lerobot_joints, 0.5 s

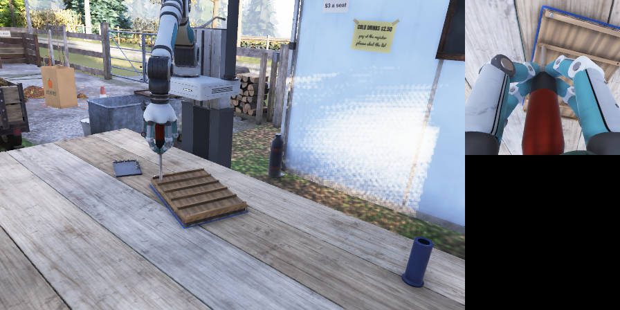R joints -41 49 77 -1 53 -80, 552 421 924, 2 0 -100, -51 86 -1, 21, tips 0 -19 145, 19 -6 145, 11 15 145, -10 14 145, -16 -6 146. Torso joints 716. Base. Camera 1209 1268 1293, -73 -59 -34, -65 76 5
{"j1.pos": -40.7, "j2.pos": 48.9, "j3.pos": 77.4, "j4.pos": -0.9, "j5.pos": 52.8, "j6.pos": -79.5, "grip.pos": 13, "thumb_x.pos": 0.0, "thumb_y.pos": -19.1, "thumb_z.pos": 145.5, "index_x.pos": 18.5, "index_y.pos": -5.7, "index_z.pos": 145.4, "middle_x.pos": 11.0, "middle_y.pos": 15.1, "middle_z.pos": 145.3, "ring_x.pos": -10.2, "ring_y.pos": 14.1, "ring_z.pos": 145.3, "little_x.pos": -16.4, "little_y.pos": -5.5, "little_z.pos": 145.8, "t1.pos": 715.5, "forward.pos": 0.0, "left.pos": 0.0, "turn_left.pos": 0.0}

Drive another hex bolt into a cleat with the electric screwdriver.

{"j1.pos": -40.8, "j2.pos": 49.7, "j3.pos": 76.9, "j4.pos": -0.9, "j5.pos": 52.5, "j6.pos": -79.4, "grip.pos": 4, "thumb_x.pos": 2.0, "thumb_y.pos": 2.9, "thumb_z.pos": 131.5, "index_x.pos": -11.3, "index_y.pos": 8.2, "index_z.pos": 122.4, "middle_x.pos": -4.1, "middle_y.pos": -10.9, "middle_z.pos": 124.3, "ring_x.pos": 8.0, "ring_y.pos": -10.7, "ring_z.pos": 123.3, "little_x.pos": 8.6, "little_y.pos": 1.4, "little_z.pos": 128.8, "t1.pos": 715.6, "forward.pos": 0.0, "left.pos": 0.1, "turn_left.pos": 0.0}
